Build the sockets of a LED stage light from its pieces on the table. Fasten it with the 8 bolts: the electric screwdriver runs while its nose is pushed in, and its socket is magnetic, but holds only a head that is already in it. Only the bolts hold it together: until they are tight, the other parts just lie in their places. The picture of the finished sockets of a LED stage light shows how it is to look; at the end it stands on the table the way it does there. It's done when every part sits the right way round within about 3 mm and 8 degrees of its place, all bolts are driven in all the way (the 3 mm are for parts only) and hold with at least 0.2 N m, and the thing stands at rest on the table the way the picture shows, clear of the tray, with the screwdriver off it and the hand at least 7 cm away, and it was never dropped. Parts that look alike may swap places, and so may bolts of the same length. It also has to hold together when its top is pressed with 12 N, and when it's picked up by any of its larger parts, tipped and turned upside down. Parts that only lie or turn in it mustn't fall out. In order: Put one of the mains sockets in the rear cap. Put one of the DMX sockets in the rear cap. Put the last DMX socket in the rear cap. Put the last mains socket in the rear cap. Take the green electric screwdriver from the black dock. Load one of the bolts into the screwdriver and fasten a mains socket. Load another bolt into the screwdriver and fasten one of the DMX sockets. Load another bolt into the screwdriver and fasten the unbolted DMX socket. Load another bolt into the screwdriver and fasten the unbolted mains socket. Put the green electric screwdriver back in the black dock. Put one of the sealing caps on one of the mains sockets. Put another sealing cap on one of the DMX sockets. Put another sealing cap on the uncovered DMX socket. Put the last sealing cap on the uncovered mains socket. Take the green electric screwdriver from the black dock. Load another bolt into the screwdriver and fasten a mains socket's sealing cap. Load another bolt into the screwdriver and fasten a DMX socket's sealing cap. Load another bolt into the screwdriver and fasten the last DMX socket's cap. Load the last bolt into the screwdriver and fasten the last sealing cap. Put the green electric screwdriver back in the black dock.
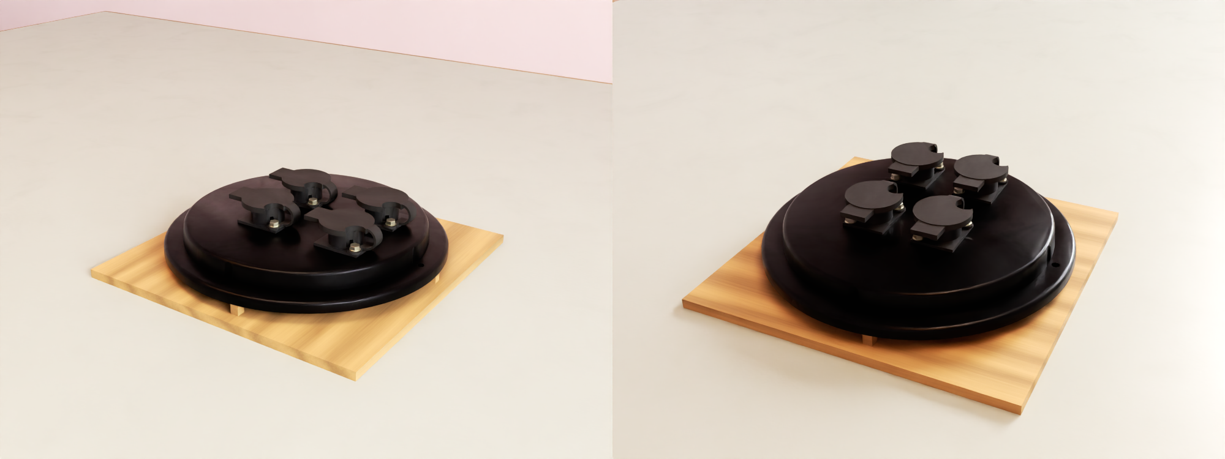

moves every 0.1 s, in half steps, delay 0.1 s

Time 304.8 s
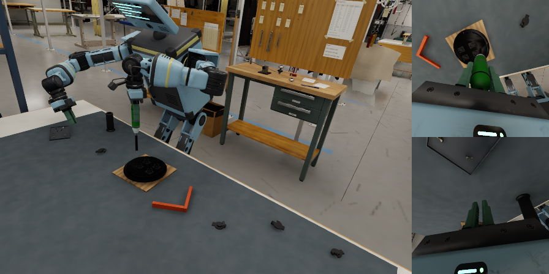C528 R337656553537591484520509598009e321594638 L438614491500600501463499593033e515570498

R398514529516490545500 L508524488
R411518527514490538500 L504516496
R429524524513492531500 L501510499
R448526518509494522500
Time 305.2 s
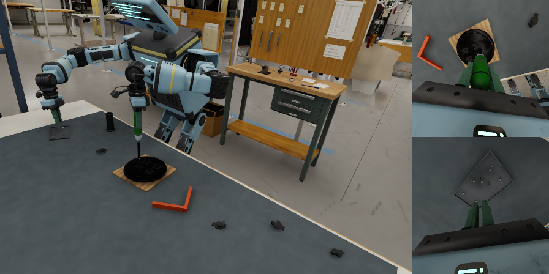C528 R316660559508600496511503599009e320590637 L440619489500600501463499593033e516572498

R468522511505496515500
R486518506503498508500
R499514501
hold
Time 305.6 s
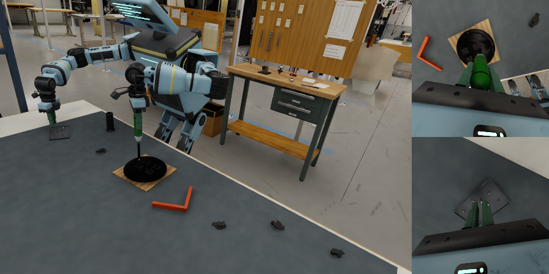C528 R310664561499600501508500600009e321591636 L440620489500600501463499593033e516572498

R500502500
hold
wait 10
L500502500
L500504500
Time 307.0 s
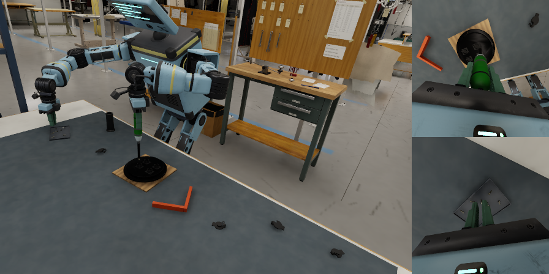C528 R310665561499600501508500600009e321591635 L440620489500600501463499593033e516572498

L500504500
L500502500
L500504500
L501504499
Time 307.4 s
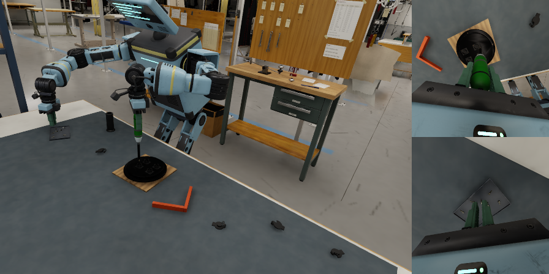C528 R310665561499600501508500600009e321591635 L440621489500600501463499593033e516573498

L501504499
L499504499
L499504499
L500502500
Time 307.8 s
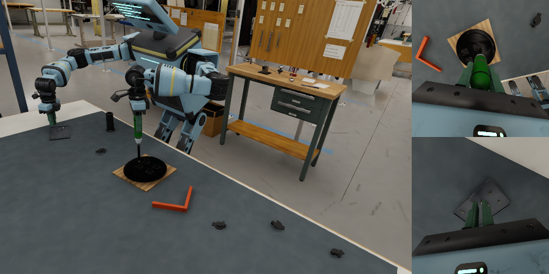C528 R310665561499600501508500600009e321591635 L440623488500600501463499593033e516574498

L500502500
L500504500
L500504500
L500504500
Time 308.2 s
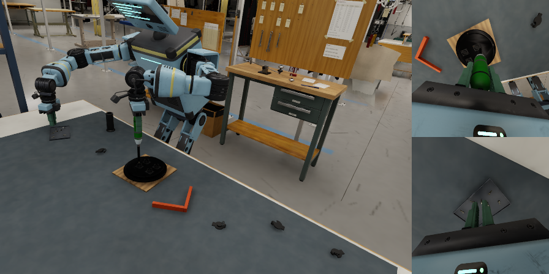C528 R310665561499600501508500600009e321591635 L440624488500600501463499593033e516574498

L500504500
L500504500
L500502500
L501502499
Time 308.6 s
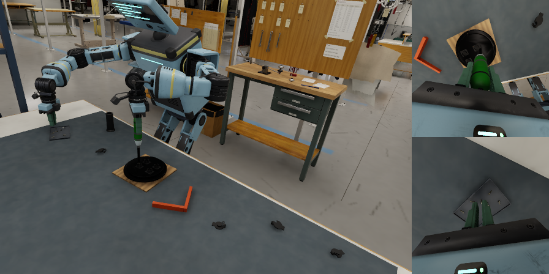C528 R310665561499600501508500600009e321591635 L440625488500600501463499593033e516575498

L501504499
L500504500
L500504500
L500504500
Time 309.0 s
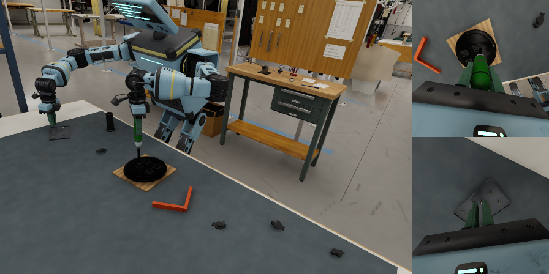C528 R310665561499600501508500600009e321591635 L440626488500600501463499593033e516575498

L500504500
L500498500
hold
hold
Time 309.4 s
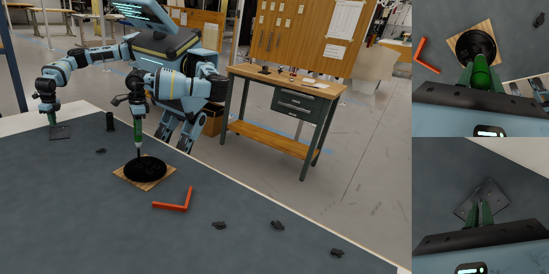C528 R310665561499600501508500600009e321591635 L440626488500600501463499593033e516575498

hold
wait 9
L502498504
L503498506
L503498506
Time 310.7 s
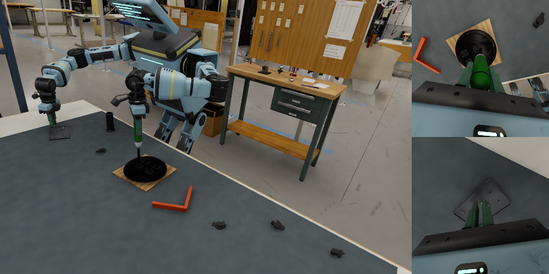C528 R310665561499600501508500600009e321591635 L440626488500600500463500593033e516575499

hold
L496500499
L493500496
hold
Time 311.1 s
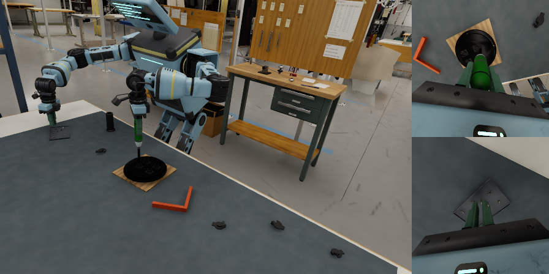C528 R310665561499600501508500600009e321591635 L440626488500600500463500593033e515575498

hold
L504500498
L507500495
hold
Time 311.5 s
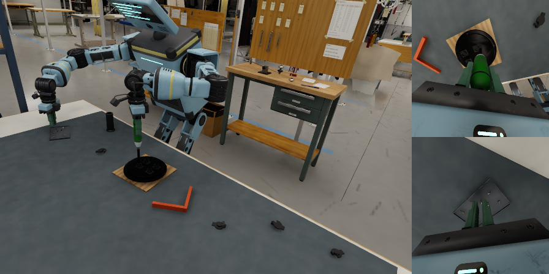C528 R310665561499600501508500600009e321591635 L440626488500600501464499593033e516575498

L501500499
L499500501
L497498506
hold
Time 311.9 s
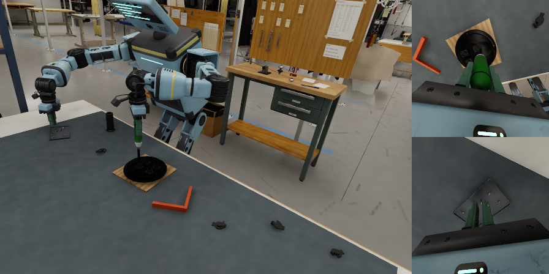C528 R310665561499600501508500600009e321591635 L440626488500600501463499593033e516575498

hold
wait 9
L500500500
L499502499
L499504499
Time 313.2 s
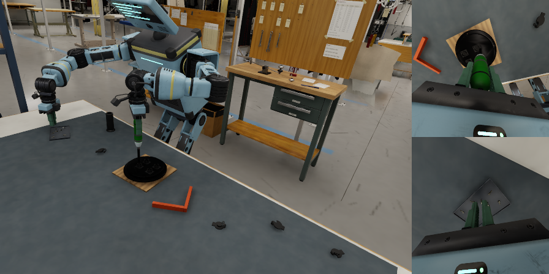C528 R310665561499600500508500600009e321591635 L440626488500600500463500593033e516575498

L499506499
L500508500
L500508500
L500510497
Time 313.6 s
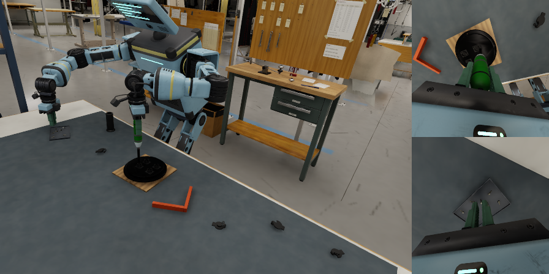C528 R310665561499600500508500600009e321591635 L439627488501600501463500593033e515576498

hold
L501508499
hold
hold
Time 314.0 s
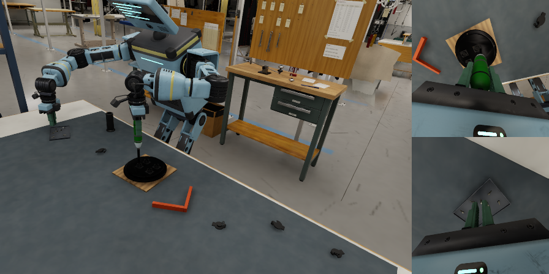C528 R310665561499600500508500600009e321591635 L440627488500600501463499593033e516576498

hold
L500508497
hold
hold
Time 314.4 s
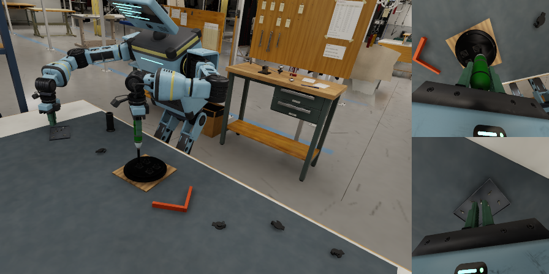C528 R310665561499600500508500600009e321591635 L440627488500600501463499593033e516576498

hold
L500508500
hold
hold
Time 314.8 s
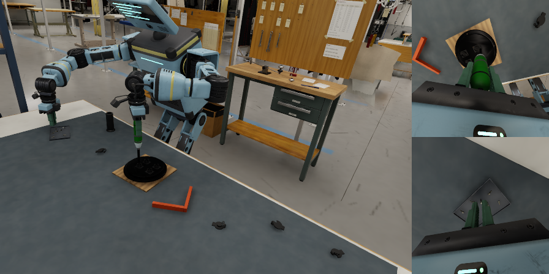C528 R310665561499600500508500600009e321591635 L440627488501600501463499593033e516576498

L501508499
hold
L501510499
hold
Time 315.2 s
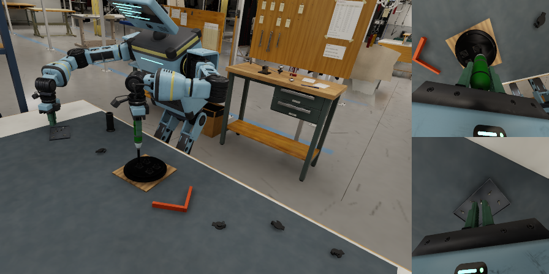C528 R310665561499600500508500600009e321591635 L440628488500600501463499593033e516576498

hold
L500508500
hold
hold
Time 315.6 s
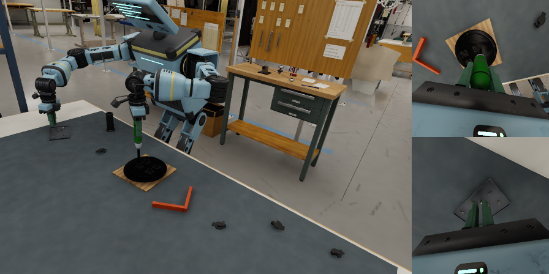C528 R310665561499600500508500600009e321591635 L440628488500600501463499593033e516576498

L501508499
hold
hold
hold
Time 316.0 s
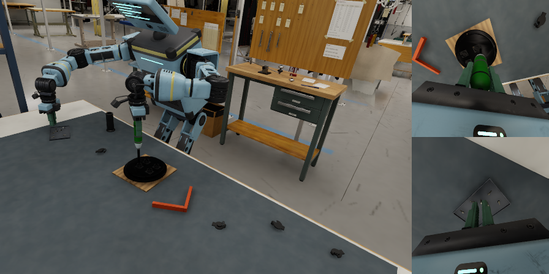C528 R310665561499600500508500600009e321591635 L440628488500600501463499593033e516576498

hold
L501508499
L501510499
hold
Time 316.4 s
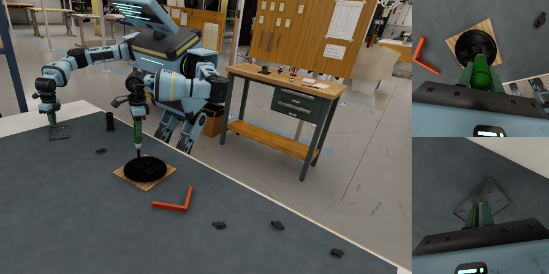C528 R310665561499600500508500600009e321591635 L440628488500600501463499593033e516576498

L501508499
hold
hold
hold
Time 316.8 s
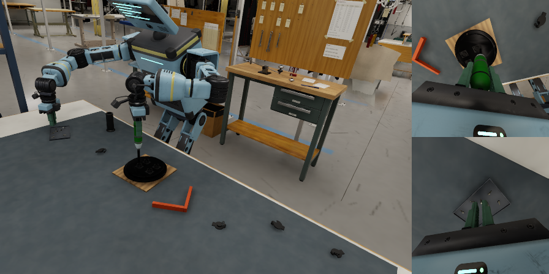C528 R310665561499600500508500600009e321591635 L440628488500600501463499593033e516576498

hold
hold
hold
hold
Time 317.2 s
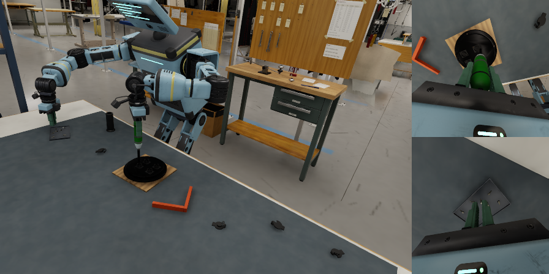C528 R310665561499600500508500600009e321591635 L440628488500600501463499593033e516576498

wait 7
L501504499
L500500497
hold
L501508499
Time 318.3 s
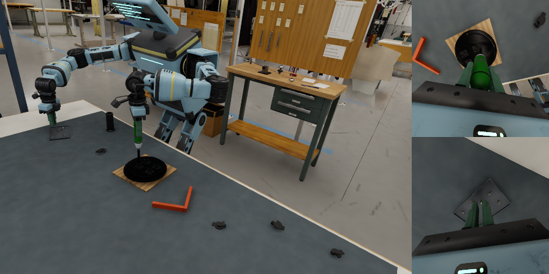C528 R310665561499600500508500600009e321591635 L440628488500600501463499593033e516576498

L501512499
hold
L501508499
hold
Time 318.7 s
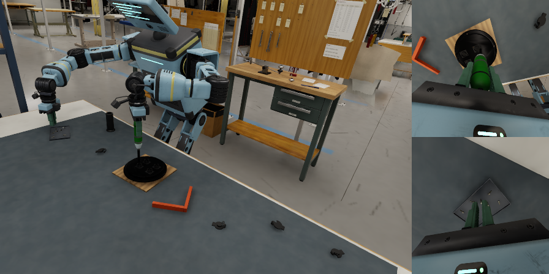C528 R310665561499600500508500600009e321591635 L440628488500600501463499593033e516576498

hold
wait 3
L501504499500496500500
L501498499500492500500
L500498500
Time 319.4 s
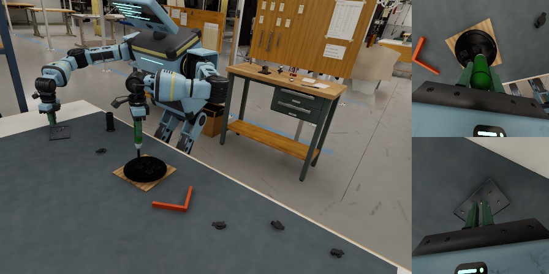C528 R310665561499600500508500600009e321591635 L440628488500600501462499592033e516576498

L500498500500496500500
L500496500500496500500
L501492499500496500500
hold
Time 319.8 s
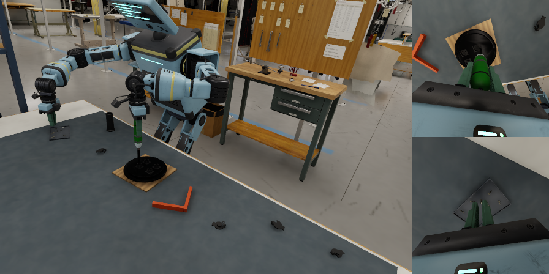C528 R310665561499600501508500600009e321591635 L440627488500600501459499591033e516576498

hold
L500496500
hold
hold
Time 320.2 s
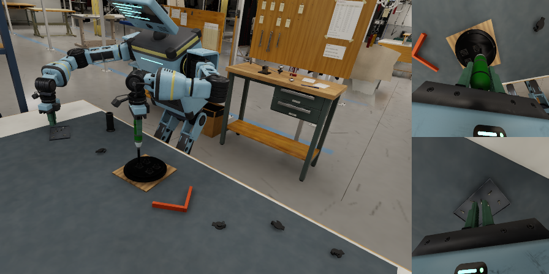C528 R310665561499600501508500600009e321591636 L440626488500600501458499591033e516576498

hold
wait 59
R500506500500502500500 L500490500
R500514500 L497478503
R503520500500504500500 L493466510
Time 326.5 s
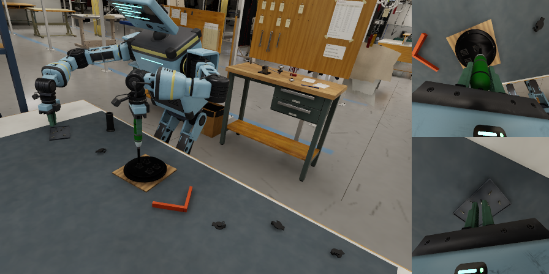C528 R310666561499600501509499600009e321592635 L440624488500600501458499591033e516575498

R501522501500504500500 L487460520
R501526501500504500500 L477454531500502500500e479476497
R500530500500504500500 L468452541
R500526500500504500500 L459458554500502500500
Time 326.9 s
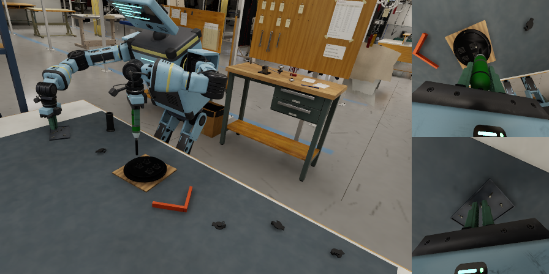C528 R310672561499600501512499599009e322595634 L435615494500600501459499591033e511571498

R499516499 L449466565500502500500
R500510500 L447472570500504500500
R499506501 L444474573500504500500e436478501
L447476576
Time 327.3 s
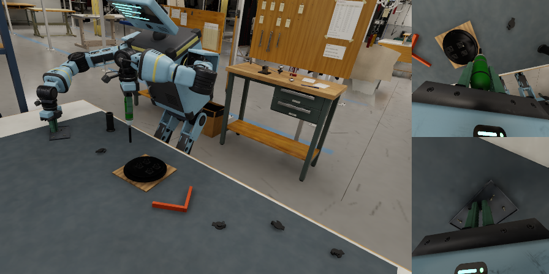C528 R310675561499600501513499599009e322596634 L423609509501600500461500592033e498567497

L451478577500502500500
R501504501 L455484570500504500500
L457486561e445482510
L464494548501502501500
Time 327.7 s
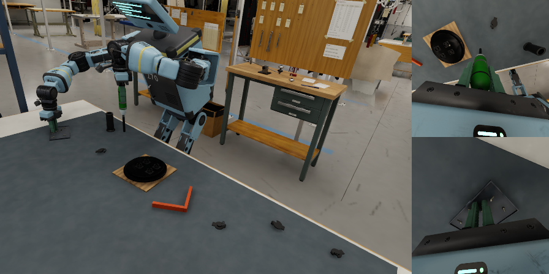C528 R310675561499600501513500599009e322596634 L413605525500600500463500593033e484563499

L472498537
L483500522
L492504512
L497504503
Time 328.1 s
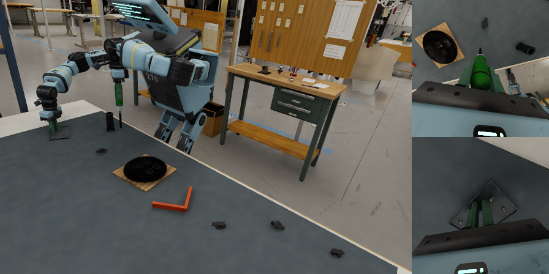C528 R310675561499600501513500599009e322596634 L409606531500600501463500593033e479563500

hold
L500498500
hold
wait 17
R500502500500500500491
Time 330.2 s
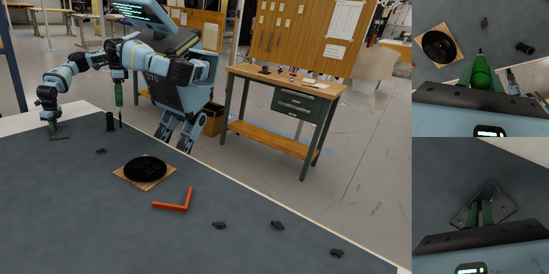C528 R310675561499600501513500599009e322596634 L409606531500600501463499593033e479563500

hold
hold
hold
hold
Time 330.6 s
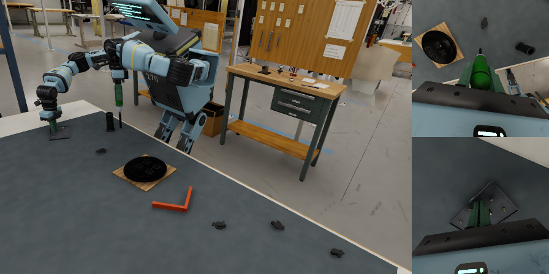C528 R310675561499600500513500599001e322596634 L409606531500600501463499593033e479563500

R500496503
R501488501
R508478497498500496500
R522472493497502492500 L500498500
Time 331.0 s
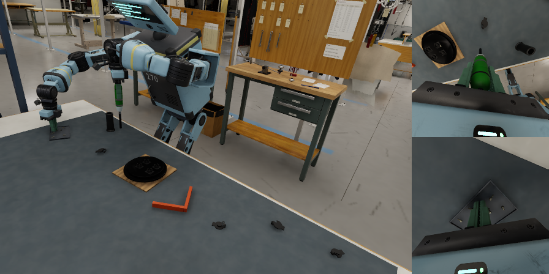C528 R310672561500600500513500599001e322595634 L409606531500600501463499593033e479563500

R541470488494504486500
R557470482491504478500
R575476477487506469500e499502507
R592484470487508464500
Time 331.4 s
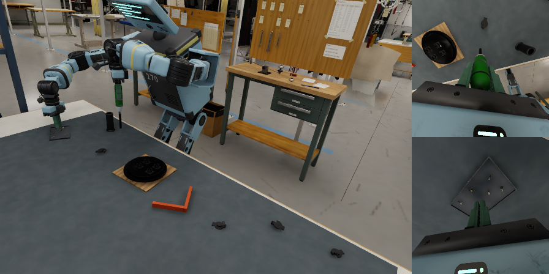C528 R323666557516598493517504598001e321595636 L409606531500600501463499593033e479563500

R603488464487508461500
R609490464485506460500
R606488467485506460500e508528500
R603488470487508458500
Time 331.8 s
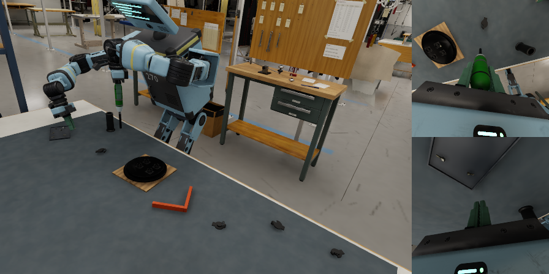C528 R346664550543588482524508597001e323601636 L409606531500600501463499593033e479563500

R602488471487508458500
R601490476487506458500
R601486476487506458500e518542498
R599484474488506459500
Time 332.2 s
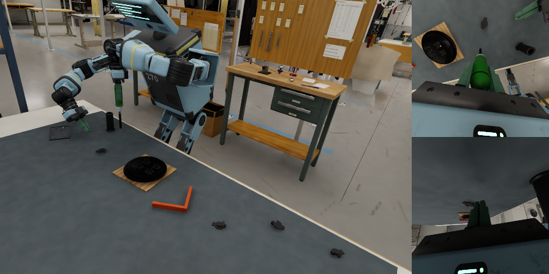C528 R368661544567568471532508594001e327610636 L409606531500600501463499593033e479563500

R596484472490504458500
R595484470490504458500
R593480469490504461500
R591478469491504462500
